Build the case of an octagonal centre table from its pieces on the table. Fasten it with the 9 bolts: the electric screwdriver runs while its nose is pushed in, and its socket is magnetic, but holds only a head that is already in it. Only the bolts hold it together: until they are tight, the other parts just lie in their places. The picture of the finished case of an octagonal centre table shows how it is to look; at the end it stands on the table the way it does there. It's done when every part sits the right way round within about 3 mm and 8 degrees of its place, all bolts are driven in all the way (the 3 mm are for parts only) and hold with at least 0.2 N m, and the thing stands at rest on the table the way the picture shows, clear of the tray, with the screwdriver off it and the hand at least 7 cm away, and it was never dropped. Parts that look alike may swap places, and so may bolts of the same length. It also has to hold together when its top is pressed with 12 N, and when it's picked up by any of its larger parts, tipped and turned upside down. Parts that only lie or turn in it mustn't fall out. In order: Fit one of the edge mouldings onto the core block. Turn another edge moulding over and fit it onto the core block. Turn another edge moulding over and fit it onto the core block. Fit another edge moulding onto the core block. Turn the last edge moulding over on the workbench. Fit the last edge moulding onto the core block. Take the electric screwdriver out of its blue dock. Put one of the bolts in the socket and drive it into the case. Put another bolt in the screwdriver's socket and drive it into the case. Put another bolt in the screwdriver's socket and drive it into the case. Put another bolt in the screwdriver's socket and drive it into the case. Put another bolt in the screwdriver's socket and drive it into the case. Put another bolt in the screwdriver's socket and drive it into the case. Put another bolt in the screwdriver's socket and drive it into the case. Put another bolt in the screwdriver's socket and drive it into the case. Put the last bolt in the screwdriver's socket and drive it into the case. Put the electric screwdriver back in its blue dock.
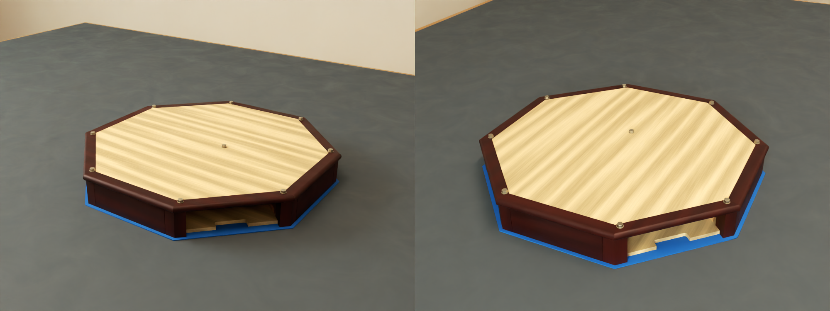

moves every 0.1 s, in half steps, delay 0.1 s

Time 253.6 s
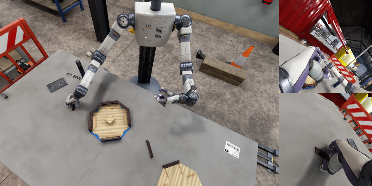C557 R377765382501600501400501496012t517528606i517565607m506544574r490540566l478539560e424709464 L529677363417501556555517582020t516477606i517428607m506456574r490460566l479461560e597702434

Rt500503500i500495500
Rt500503500
Rt500499500i500499500
Rt500501499i500498499m500500499r500500499l501500499
R501502498t501503498i501496498m500500497r500500497l501500497
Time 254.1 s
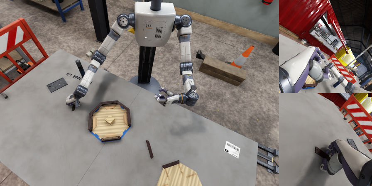C557 R377765382501600500400501496009t517529607i518563608m506544574r490540566l478539560e424709464 L529677363417501556555517582020t516477606i517428607m506456574r490460566l479461560e597702434

R501500498t501504498
Rt501504499i501495499m500500497r500500497l500500497
R500500500m500500497r500500497l500500498
Rm500500497l500500498
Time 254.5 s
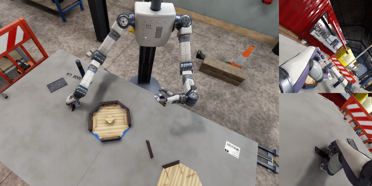C557 R378765382501600501400501496007t518531606i518562607m507544571r490540563l479539557e424709464 L529677363417501556555517582020t516477606i517428607m506456574r490460566l479461560e597702434

Rm500500497r500500497l500501498
Rm500500497l500501498
Ri501495498m500500497r500501497l500501498e537526491
Rm500500497l500501498
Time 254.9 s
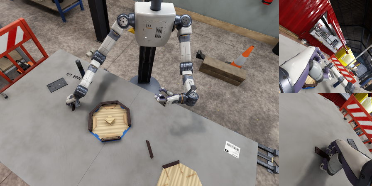C557 R378765382501600501400501496007t518531606i518562608m507544567r490540560l479540554e424709464 L529677363417501556555517582020t516477606i517428607m506456574r490460566l479461560e597702434

Rr500501498l500501498
Rm500501498r500501498
hold
Rr500501499
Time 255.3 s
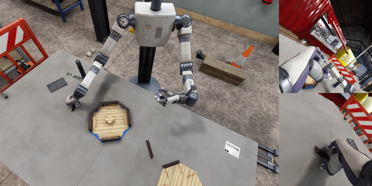C557 R378765382501600501400501496007t518531606i518562608m507544564r490541557l479541551e429713462 L529677363417501556555517582020t516477606i517428607m506456574r490460566l479461560e597702434

Rr499502499
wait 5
Ri500495497
hold
Rt499503499
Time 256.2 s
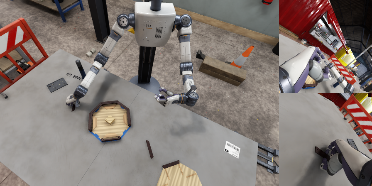C557 R378765382501600501400501496007t518531606i518562608m507545563r489543556l478542551e429713462 L529677363417501556555517582020t516477606i517428607m506456574r490460566l479461560e597702434

hold
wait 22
R500500500
R504486501498500499500
R510466499498498496500
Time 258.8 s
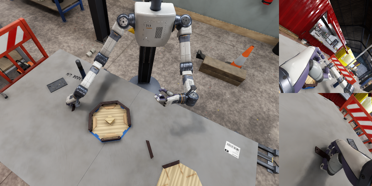C557 R378765382501600501400501496007t518531606i518562608m507545563r489543556l478542551e429713462 L529677363417501556555517582020t516477606i517428607m506456574r490460566l479461560e597702434

R533452498492490490500
R561448495487482484500
R583452497483476479500
R593454497482474476500
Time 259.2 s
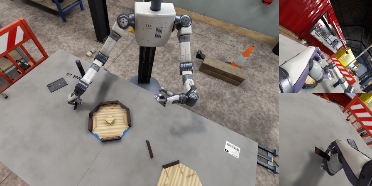C557 R386756381509599495401508488007t517531606i518562608m507545563r489543556l478542551e428715467 L529677363417501556555517582020t516477606i517428607m506456574r490460566l479461560e597702434

R596456496483474475500
R594460495483474475500
R594462495481474474500e512518525
R596462496480474475500
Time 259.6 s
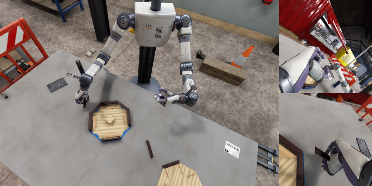C557 R405747380527595486407521469007t517531606i518562608m507545563r489543556l478542551e431719474 L529677363417501556555517582020t516477606i517428607m506456574r490460566l479461560e597702434

R596464496480474475500
R598466497481472474500
R596466496481472474500
R597466494480474475500
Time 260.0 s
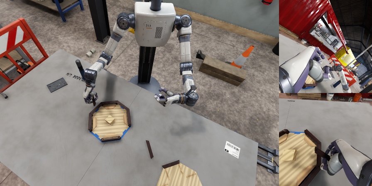C557 R425740379545587480419530449007t517531606i518562608m507545563r489543556l478542551e435723478 L529677363417501556555517582020t516477606i517428607m506456574r490460566l479461560e597702434

R597466494482474476500
R597466494482474476500
R598462493481472474500
R594462492480474475500
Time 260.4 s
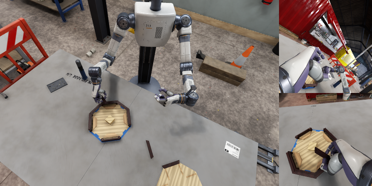C557 R445733378562576480435535432007t517531606i518562608m507545563r489543556l478542551e441727479 L529677363417501556555517582020t516477606i517428607m506456574r490460566l479461560e597702434

R594462492480474475500
R596464492480474475500
R596466492482474476500 L516506505500490500500
R597468494482474476500 L533512512500478500500e541546544
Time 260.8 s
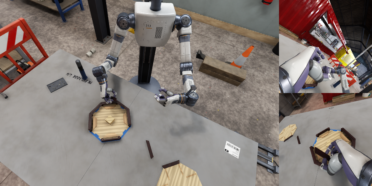C557 R464725377577562483455534418007t517531606i518562608m507545563r489543556l478542551e447729478 L529677363417501556555517582020t516477606i517428607m506456574r490460566l479461560e597702434

R597466494480474475500 L549518520500468500500
R600462494480472475500 L557516526500462500500
R599462491480474475500e530500484 L559518527500460500500i500501500
R601462492483474475500e512496486 L557520526500460500500
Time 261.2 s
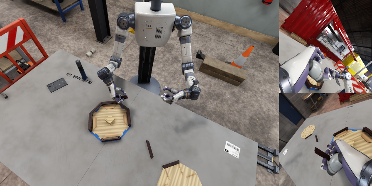C557 R484717376588546492476528407007t517531606i518562608m507545563r489543556l478542551e455731475 L538680366407501536535517592020t516477606i517428607m506456574r490460566l479461560e606712445

R600464489483474475500e495492485 L555520526499460502500
R601466488482474476500e503494478 L555520526499460502500
R597466487480474475500e504492472 L553522525502460501500
R596466489480474475500e514492468 L554522523502460501500
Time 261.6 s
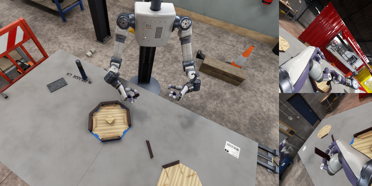C557 R505710374595531503498519402007t517531606i518562608m507545563r489543556l478542551e456730471 L549684370400501508508518598020t516477606i517429607m506456574r490460566l479461560e614722462

R594462488480474475500e510486463 L548526522500462500500e524524580
R598462490482474476500e506482458 L542532520499462502500
R600464489482474476500e511480454 L530542517500460500500
R599468491482476476500e516478451 L517546514500462500500
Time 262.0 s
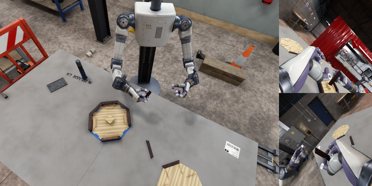C557 R524702372597516518518505402007t517531606i518562608m507545563r489543556l478542551e458727464 L559690373402501481482517597020t516477606i517429607m506456574r490460566l479461560e619727478

R599468491482476476500e518472447 L493536503499470502500
R595468490482476476500e520468444 L471522493499482502500
R578472491486480481500e523470450 L457510486500492500500
R559480493490486486500i501494497 L458506484
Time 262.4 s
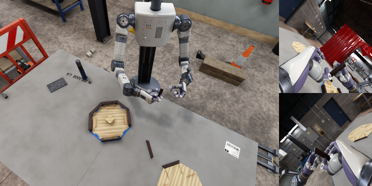C557 R543695371594504534534488407007t517531606i518562608m507545563r489543556l478542551e462722453 L557696372407500464465518592020t516477606i517429607m506456574r490460566l479461560e612732488

R533488498494492491500 L472502489
R514494500
L498500499
hold
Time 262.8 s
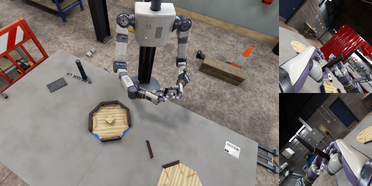C557 R549692370592500538538483409007t517531606i518562608m507545563r489543556l478542551e467719449 L552696370407500464464518592020t516477606i517429607m506456574r490460566l479461560e606734485

hold
L500500500
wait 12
Rt499503499
hold
hold
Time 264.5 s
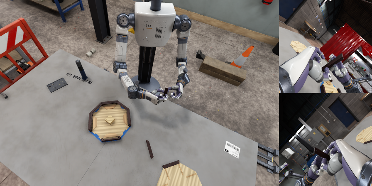C557 R549693370592500538538483409007t517531606i518562608m507545563r489543556l478542551e467719449 L552696370407500464464518592020t516477606i517429607m506456574r490460566l479461560e606734485

hold
hold
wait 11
L496500499499496504500e495502504
L488502497499488509500e476506511
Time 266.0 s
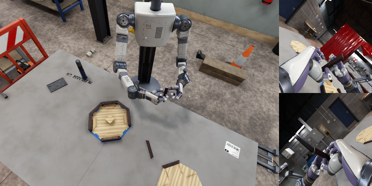C557 R549693370592500538538483409007t517531606i518562608m507545563r489543556l478542551e467719449 L552696370407500464464518592020t516477606i517429607m506456574r490460566l479461560e606734485

Rt501503498 L479504496496482514500
L473504494495480516500
Rt500503499 L471504490496482514500
L469500485498488511500
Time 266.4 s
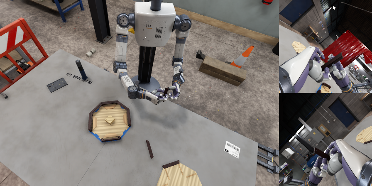C557 R549693370592500538538483409007t518531606i518562608m507545563r489543556l478542551e467719449 L549696368412491453452516586020t516477606i517429607m506456574r490460566l479461560e597735488

L475498486499494504500
L486498493
hold
L500500500
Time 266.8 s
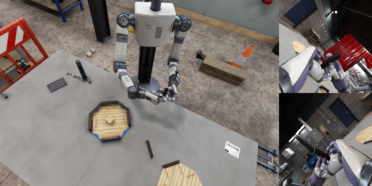C557 R549693370592500538538483409007t517531606i518562608m507545563r489543556l478542551e467719449 L545696366414488450448515584020t516477606i517429607m506456574r490460566l479461560e587736488

hold
Lt501495500i500504500
hold
Li501504500
Li500504500
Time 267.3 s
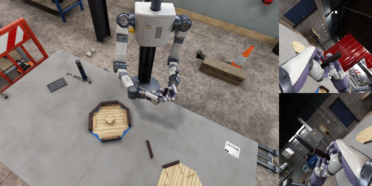C557 R549693370592500538538483409007t517531606i518562608m507545563r489543556l478542551e467719449 L545696366414488450448515584015t517474606i517432607m506456574r490460566l479461560e587736488

Lt500499500i500504500
Lt500498500i500504500
Lt500497500i500504500
Lt500497500i500505500
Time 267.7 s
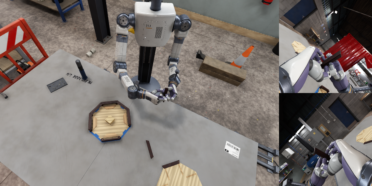C557 R549693370592500538538483409007t517531606i518562608m507545563r489543556l478542551e467719449 L545696366414488450448515584010t517472606i518436607m506456574r490460566l479461560e587736488

Lt500501500i500501500
Lt501499498i501502498m500500499r500500499l500499498
Lt501496498i501504497m500500497r500500497l500500497
hold
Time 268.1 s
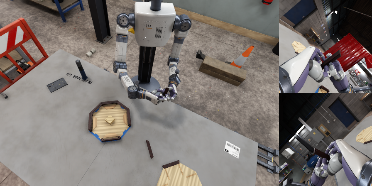C557 R549693370592500538538483409007t517531606i518562608m507545563r489543556l478542551e467719449 L545696366414488450448515584009t517471606i518438608m506456574r490460566l479461560e587736488

Lt500496499m500500497r500500497l501500497
Rt500503499 Lm500500497r500500497
Lm500500497l501499498
Li501505499m500500497r500500497l500500498
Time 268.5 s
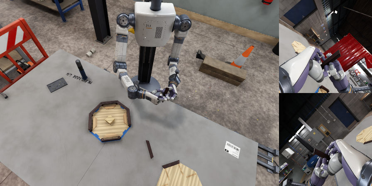C557 R549693370592500538538483409007t517531606i518562608m507545563r489543556l478542551e467719449 L545696366414488450448515584008t518470607i518438607m507456570r490460562l480461556e587736488

Lm500500497l500500498
Lm500500497r500499497l500500498
Lm500500497l500499498
Lr500499498
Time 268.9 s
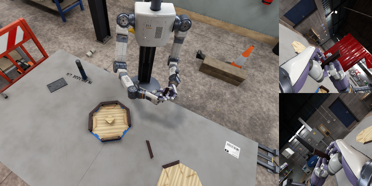C557 R549692370592500538538483409007t517531606i518562608m507545563r489543556l478542551e467719449 L545696366414488450448515584008t518470607i518438608m507456566r490460559l479461553e587736488

Lm500499498r500499498
Ll500499499
Lr499499499
Lr499499499
Ll500499500
hold
Lr500499500
hold
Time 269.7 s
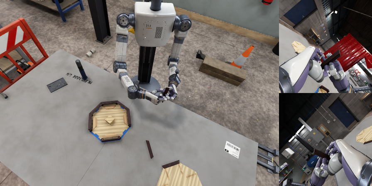C557 R549693370592500538538483409007t517531606i518562608m507545563r489543556l478542551e467719449 L545696366414488450448515584008t518470607i518438608m507455563r490457556l478458551e587736488

hold
hold
Lt500496497
hold
hold
Li500504498
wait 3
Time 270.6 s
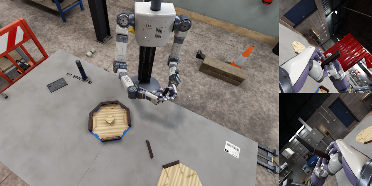C557 R549693370592500538538483409007t517531606i518562608m507545563r489543556l478542551e467719449 L545696366414488450448515584008t518469607i518438608m507455563r490457556l478458551e587736488

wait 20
Rt500502499i500496498
Rt500501500i500499500
Rt500498500i500502500
Rt500496501i500504499
Rt499493500i499507500m500500501r500499501l500500501
